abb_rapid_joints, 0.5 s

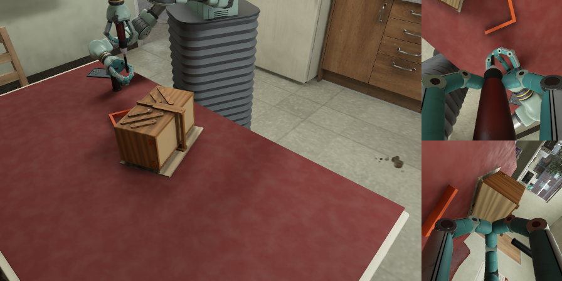R joints 46 0 -46 56 -105 94 67, 466 161 129, -38 87 -32, -13 29 95, 0, tips 0 -8 132, 7 4 132, -6 3 132. L joints 107 36 -99 109 -110 105 52, 461 154 303, 0 1 -100, 97 23 0, 27, tips 0 24 132, 19 -9 132, -18 -8 132. Torso joints 398. Base. Camera 634 1547 835, -29 -74 -61, -93 37 -1
T_ROB_R: MoveAbsJ [46.3,0.4,-46.1,55.9,-105.4,93.9,66.9], vmax, fine, tool0;
T_ROB_R: g_MoveTo 0.0;
T_ROB_R: Set_thumb [0.0,-7.7,132.3];
T_ROB_R: Set_index [7.3,3.7,132.0];
T_ROB_R: Set_middle [-6.4,3.0,132.1];
T_ROB_L: MoveAbsJ [107.3,35.9,-99.1,109.3,-110.0,105.1,51.9], vmax, fine, tool0;
T_ROB_L: g_MoveTo 26.8;
T_ROB_L: Set_thumb [0.0,24.0,132.0];
T_ROB_L: Set_index [18.6,-9.1,131.8];
T_ROB_L: Set_middle [-17.8,-8.0,131.8];
Set_torso [398.5];
Set_base [0.0,0.0,0.0];

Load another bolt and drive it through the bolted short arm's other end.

T_ROB_R: MoveAbsJ [46.3,0.4,-46.1,55.9,-105.4,94.0,66.9], vmax, fine, tool0;
T_ROB_R: Set_thumb [0.0,-3.4,129.3];
T_ROB_R: Set_index [1.3,0.0,127.9];
T_ROB_R: Set_middle [0.6,-0.9,126.1];
T_ROB_L: MoveAbsJ [105.7,36.3,-99.2,109.5,-111.4,104.4,56.6], vmax, fine, tool0;
T_ROB_L: g_MoveTo 12.2;
T_ROB_L: Set_thumb [1.0,6.9,121.0];
T_ROB_L: Set_index [-1.4,6.9,111.9];
T_ROB_L: Set_middle [-6.5,-0.2,122.9];
